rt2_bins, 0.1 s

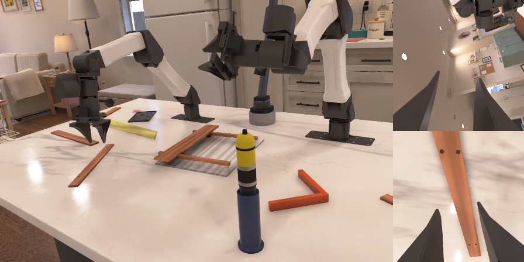R 519 -328 62, 18 4 -98, -54 84 -6, 43. L 463 99 312, 21 -97 9, 57 4 -82, 43. Camera 1110 585 411, -73 -60 -32, -61 79 -10

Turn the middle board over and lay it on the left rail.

0 128 128 128 128 128 128 109 123 127 131 128 124 122 109
